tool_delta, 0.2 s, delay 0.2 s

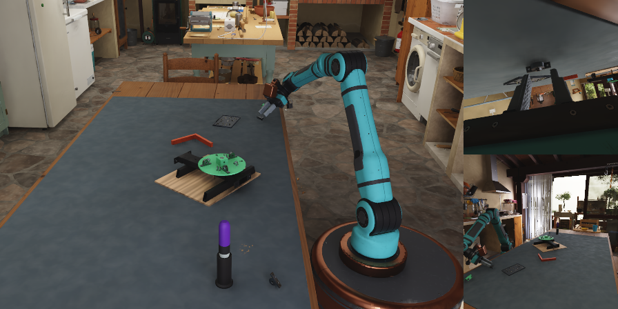R 170 815 2219, -67 59 -46, 55 -1 -83, 32. Base. Camera 846, 0 43 90, 100 -1 0

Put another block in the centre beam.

R506498509502500500500
